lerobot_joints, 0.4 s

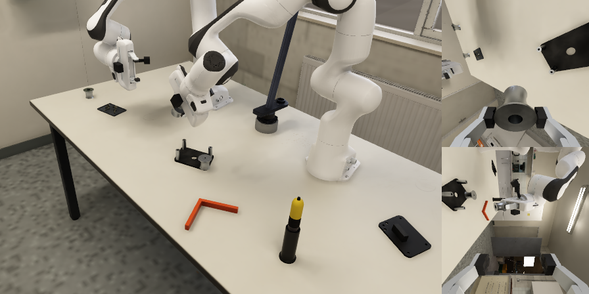R joints -38 6 15 143 68 100 -60, 456 -302 281, -2 100 -2, 0 2 100, 68. L joints 6 5 37 136 66 27 -18, 448 -32 224, -1 -62 -78, 6 78 -62, 50. Camera 1165 944 818, -58 -62 -53, -74 67 4
{"right_j1.pos": -37.6, "right_j2.pos": 5.5, "right_j3.pos": 14.9, "right_j4.pos": 142.5, "right_j5.pos": 68.4, "right_j6.pos": 100.3, "right_j7.pos": -59.6, "right_grip.pos": 86, "left_j1.pos": 6.2, "left_j2.pos": 5.0, "left_j3.pos": 36.9, "left_j4.pos": 136.3, "left_j5.pos": 66.0, "left_j6.pos": 27.4, "left_j7.pos": -18.3, "left_grip.pos": 62}

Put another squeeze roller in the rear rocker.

{"right_j1.pos": -43.0, "right_j2.pos": 4.3, "right_j3.pos": 7.8, "right_j4.pos": 142.1, "right_j5.pos": 52.9, "right_j6.pos": 99.6, "right_j7.pos": -62.0, "right_grip.pos": 86, "left_j1.pos": 17.8, "left_j2.pos": 10.2, "left_j3.pos": 31.2, "left_j4.pos": 136.6, "left_j5.pos": 27.2, "left_j6.pos": 20.6, "left_j7.pos": 18.5, "left_grip.pos": 49}
